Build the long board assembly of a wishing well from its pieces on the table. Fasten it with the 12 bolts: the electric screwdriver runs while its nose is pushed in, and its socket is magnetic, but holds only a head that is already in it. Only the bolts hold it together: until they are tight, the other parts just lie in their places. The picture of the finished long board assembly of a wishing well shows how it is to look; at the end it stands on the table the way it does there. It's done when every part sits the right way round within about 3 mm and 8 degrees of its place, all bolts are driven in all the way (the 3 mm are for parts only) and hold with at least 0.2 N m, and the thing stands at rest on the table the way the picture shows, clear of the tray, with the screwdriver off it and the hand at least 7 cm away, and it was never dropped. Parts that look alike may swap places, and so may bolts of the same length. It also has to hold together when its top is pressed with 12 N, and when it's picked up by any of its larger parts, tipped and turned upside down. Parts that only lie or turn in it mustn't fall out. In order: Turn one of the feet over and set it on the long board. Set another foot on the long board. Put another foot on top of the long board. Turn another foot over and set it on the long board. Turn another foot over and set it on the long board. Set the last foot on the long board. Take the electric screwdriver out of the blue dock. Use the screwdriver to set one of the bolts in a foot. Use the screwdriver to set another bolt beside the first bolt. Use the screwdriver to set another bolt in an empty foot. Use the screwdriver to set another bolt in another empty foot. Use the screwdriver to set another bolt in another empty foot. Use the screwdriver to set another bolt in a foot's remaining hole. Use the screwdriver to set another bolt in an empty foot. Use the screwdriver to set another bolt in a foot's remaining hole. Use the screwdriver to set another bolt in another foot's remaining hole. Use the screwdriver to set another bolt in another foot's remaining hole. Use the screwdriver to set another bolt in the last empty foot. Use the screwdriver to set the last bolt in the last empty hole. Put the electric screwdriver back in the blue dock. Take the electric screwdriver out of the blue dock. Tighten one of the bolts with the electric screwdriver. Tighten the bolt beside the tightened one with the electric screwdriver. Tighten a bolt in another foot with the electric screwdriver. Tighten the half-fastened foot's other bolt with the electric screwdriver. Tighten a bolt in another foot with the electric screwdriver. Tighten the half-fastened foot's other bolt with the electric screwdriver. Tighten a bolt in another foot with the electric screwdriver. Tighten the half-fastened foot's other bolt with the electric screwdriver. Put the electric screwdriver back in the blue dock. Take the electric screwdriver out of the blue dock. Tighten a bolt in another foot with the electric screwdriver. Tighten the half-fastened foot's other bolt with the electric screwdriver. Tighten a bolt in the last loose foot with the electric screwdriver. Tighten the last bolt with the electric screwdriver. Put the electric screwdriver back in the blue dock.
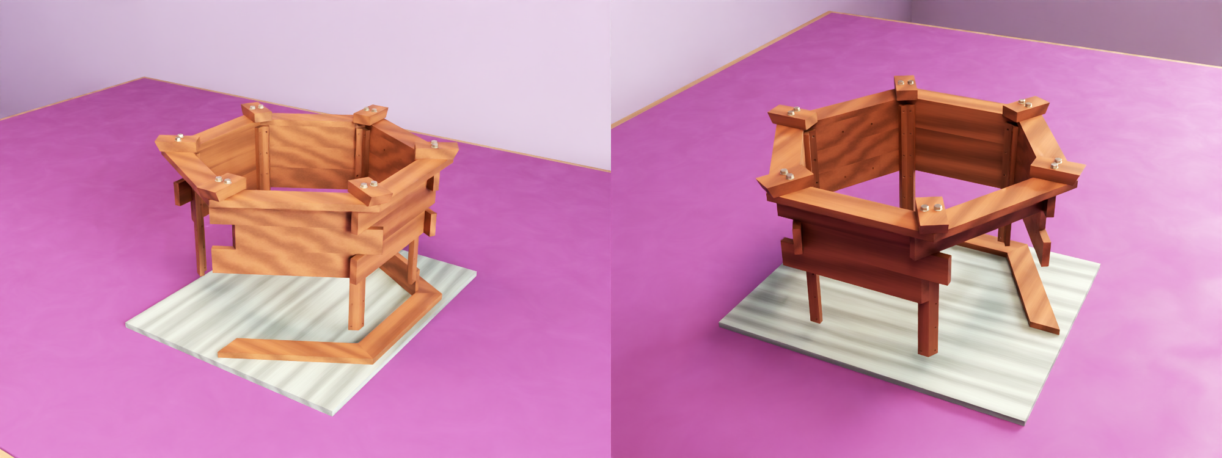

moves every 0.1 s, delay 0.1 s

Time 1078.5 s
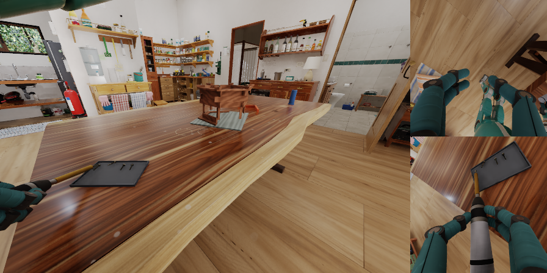C526 R426541284476575561589542483020t500480645i512517646m488518646e479466304 L351487189500600500520500598033t500526646i512476647m488476646e398447134 E456525

hold
hold
hold
hold
hold
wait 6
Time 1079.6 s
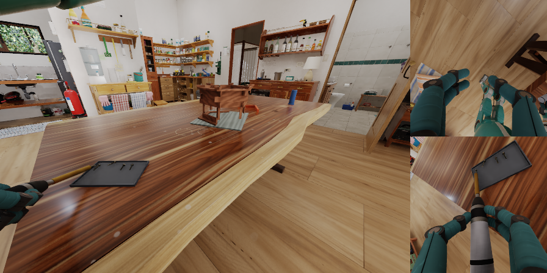C526 R425541284476575561589542483020t500480645i512517646m488518646e479466303 L351487189500600500520500598033t500526646i512476647m488476646e398447134 E456525

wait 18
Rm500477490
hold
hold
hold
hold
hold
hold
hold
hold
hold
hold
hold
hold
hold
hold
hold
hold
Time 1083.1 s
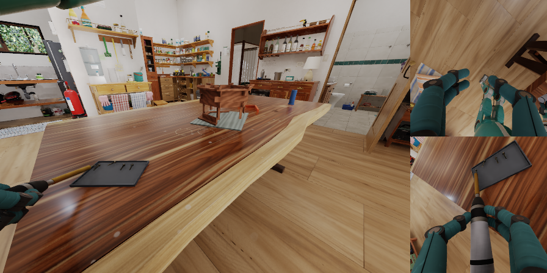C526 R425541284476575561589542483020t500480645i512517646m488518646e479466303 L351487189500600500520500598033t500526646i512476647m488476646e398447134 E456525

hold
hold
hold
hold
hold
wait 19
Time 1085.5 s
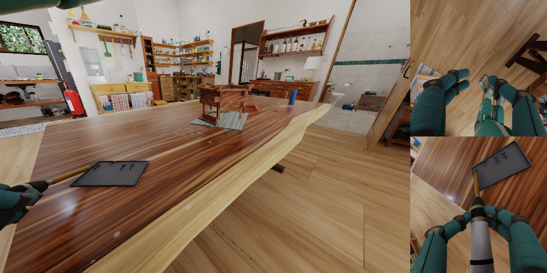C526 R425541284476575561589542483020t500480645i512517646m488518646e479466303 L351487189500600500520500598033t500526646i512476647m488476646e398447134 E456525

hold
hold
hold
hold
hold
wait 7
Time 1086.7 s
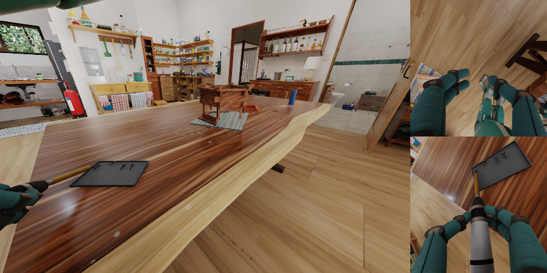C526 R425541284476575561589542483020t500480645i512517646m488518646e479466303 L351487189500600500520500598033t500526646i512476647m488476646e398447134 E456525

hold
hold
hold
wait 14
R500495501500501500500
R499485503499502500500
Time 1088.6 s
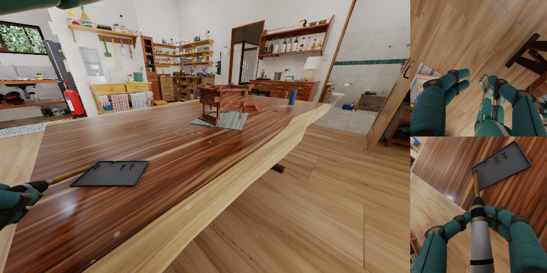C526 R425541284477575561589542483020t500481645i512517646m488518646e479466303 L351487189500600500520500598033t500526646i512476647m488476646e398447134 E456525

R497473507497505500500
R497463515494511500500e508477511
R499459525491516501500
R504462533489519502500
R509466540489520503500
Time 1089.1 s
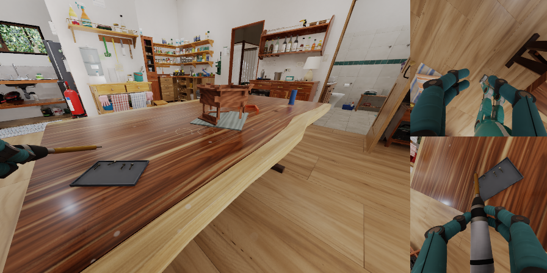C526 R425524293487582556584539462020t500481645i512517646m488518646e483457309 L351486189500600500520500598033t500526646i512476647m488476646e398447134 E456525

R512470543490519503500
R513471545490519504500
R514472544490519505500
R515473544491519505500
R517473544492518505500
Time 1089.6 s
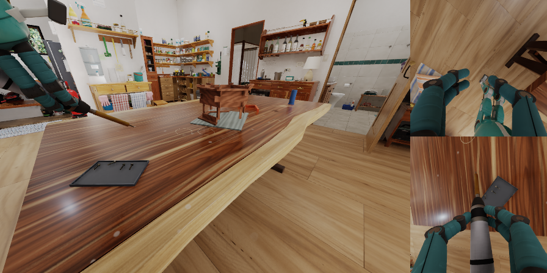C526 R432508316498591541561534428020t500481645i512517646m488518646e498451323 L351486189500600500520500598033t500526646i512476647m488476646e398447134 E456525

R519474545493517506500
R520476545493517507500
R521477544493517507500
R522477543494517507500
R524477541495517507500
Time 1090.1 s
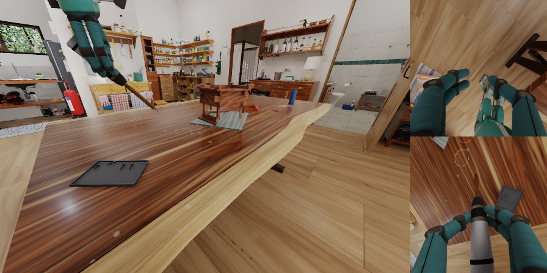C526 R442495340499596528530527408020t500481645i512517646m488518646e515447333 L351486189500600500520500598033t500526646i512476647m488476646e398447134 E456525

R526477540495517508500e531491508
R527478539496516508500
R529478540496517509500
R531478539497517509500
R533479538497516509500
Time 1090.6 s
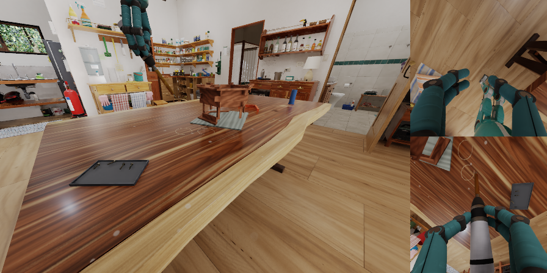C526 R456483362491598520495520402020t500481645i512517646m488518646e532443337 L351486189500600500520500598033t500526646i512476647m488476646e398447134 E456525

R535479538498517509500
R535481537498517509500
R535482535499517510500
R536482533500517510500
R538481532500517510500
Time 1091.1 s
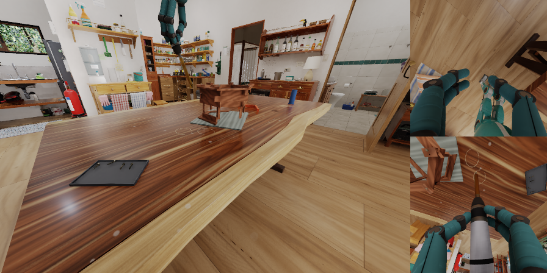C526 R475473383480596521462512408020t500481645i512517646m488518646e548442338 L351486189500600500520500598033t500526646i512476647m488476646e398447134 E456525

R539481529501517510500
R541482529502518510500e530495494
R542486528502518510500
R541490526503518510500
R539494523503517509500
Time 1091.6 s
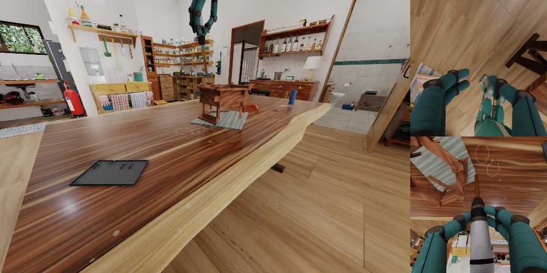C526 R496464399470590531432503426020t500481645i512517646m488518646e564440336 L351486189500600500520500598033t500526646i512476647m488476646e398447134 E456525

R535499519503514508500
R527505514503512506500
R518510510503509504500
R510512506
R504510503500501501500
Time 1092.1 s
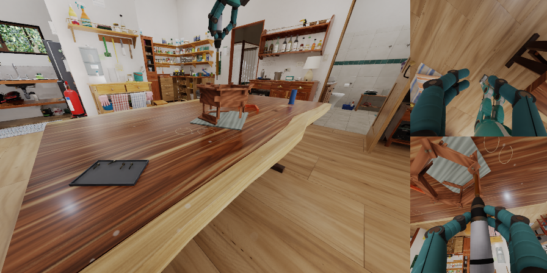C526 R511466408468585543417498444020t500481645i512517646m488518646e577442332 L351486189500600500520500598033t500526646i512476647m488476646e398447134 E456525

R501505500
hold
hold
hold
hold
hold
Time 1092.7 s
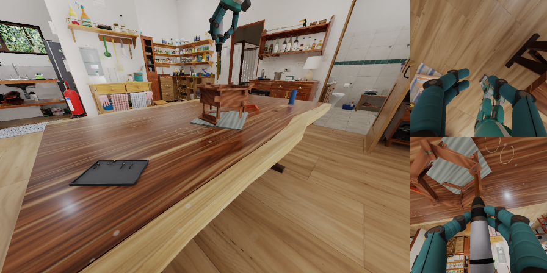C526 R511469409468585542417497444020t500481645i512517646m488518646e579442332 L351486189500600500520500598033t500526646i512476647m488476646e398447134 E456525

hold
hold
hold
hold
hold
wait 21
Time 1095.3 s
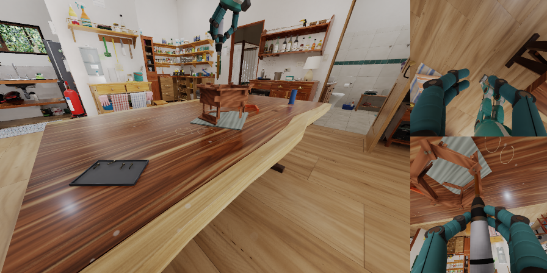C526 R511469409468585542417497444020t500481645i512517646m488518646e579442332 L351486189500600500520500598033t500526646i512476647m488476646e398447134 E456525

hold
hold
hold
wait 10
R500500500
R500501501
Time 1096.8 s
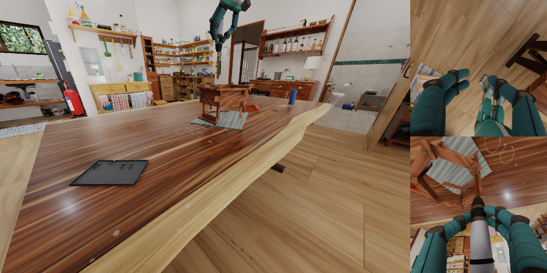C526 R511469409468585542417497444020t500481645i512517646m488518646e579442332 L351486189500600500520500598033t500526646i512476647m488476646e398447134 E456525

R500503501
R499503500
R499502500
R500501500
hold
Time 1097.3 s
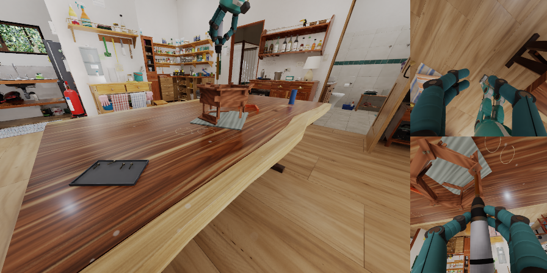C526 R511470409468585542417497444020t500481645i512517646m488518646e578443332 L351486189500600500520500598033t500526646i512476647m488476646e398447134 E456525

hold
hold
hold
hold
hold
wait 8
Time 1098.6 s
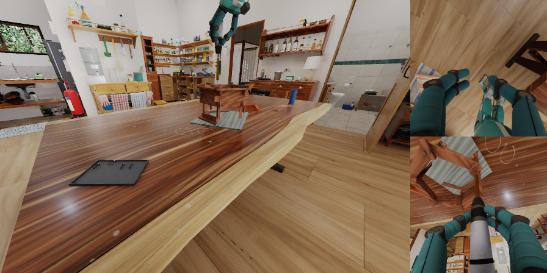C526 R511470409468585542417497444020t500481645i512517646m488518646e579443332 L351486189500600500520500598033t500526646i512476647m488476646e398447134 E456525

Rt500525488
hold
hold
hold
hold
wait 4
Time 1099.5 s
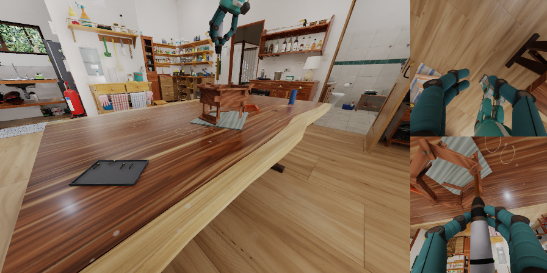C526 R511470409468585542417497444020t500481645i512517646m488518646e579443332 L351486189500600500520500598033t500526646i512476647m488476646e398447134 E456525

hold
hold
hold
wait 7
R500501500
R500503500
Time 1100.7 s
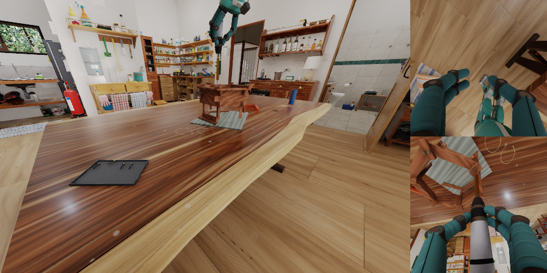C526 R511470409468585542417497444020t500481645i512517646m488518646e579443332 L351486189500600500520500598033t500526646i512476647m488476646e398447134 E456525

R500503500
R500503499
R500503499
R501504500
R501505500
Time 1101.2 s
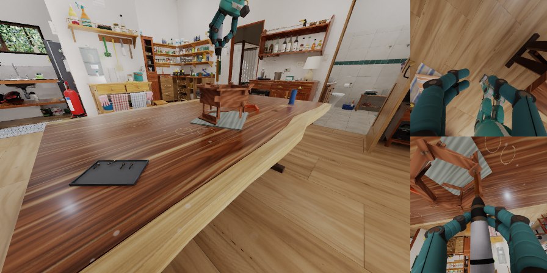C526 R511472409468585543417497444020t500481645i512517646m488518646e579443332 L351486189500600500520500598033t500526646i512476647m488476646e398447134 E456525

R500507500
R500509501
R501509501
R500504500
R501505499
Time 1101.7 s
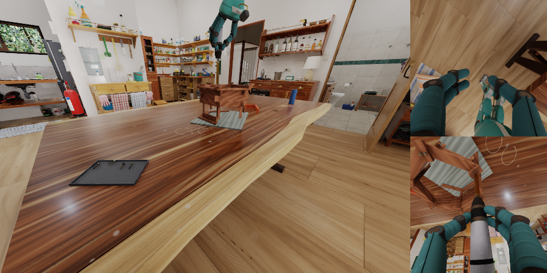C526 R511475409468585543417497444020t500481645i512517646m488518646e580444332 L351486189500600500520500598033t500526646i512476647m488476646e398447134 E456525

hold
R500505501
R500505501
R500505500
hold
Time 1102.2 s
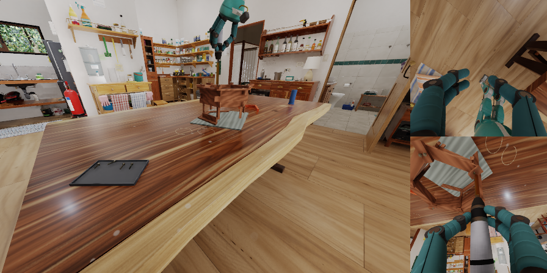C526 R511475409468584543417497444020t500481645i512517646m488518646e580444332 L351486189500600500520500598033t500526646i512476647m488476646e398447134 E456525

hold
hold
hold
hold
hold
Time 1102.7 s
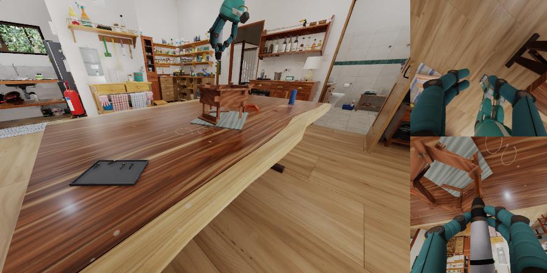C526 R511476409468584543417497444020t500481645i512517646m488518646e580444332 L351486189500600500520500598033t500526646i512476647m488476646e398447134 E456525

R499505501
hold
hold
hold
hold
